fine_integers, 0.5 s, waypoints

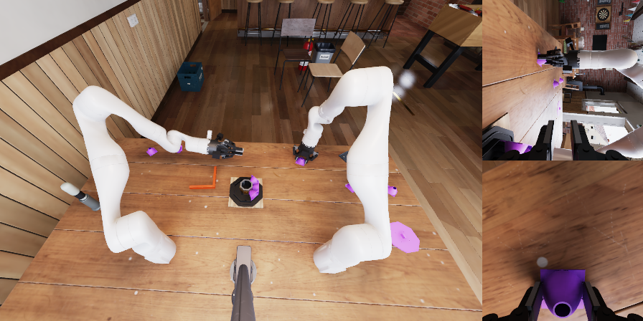R 567 -312 24, 1 0 -100, -39 -92 0, 45. L 486 48 163, 0 -98 -17, 0 -17 98, 18. Camera -85 4 819, 62 3 -79, 5 -100 0
56731,-31221,2381,-30761,6235,-83,4505,48578,4758,16337,17448,-40,-16,1797

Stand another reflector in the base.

56544,-31165,4735,-30750,6099,-30,4039,48579,4753,16339,17451,-37,-17,1795
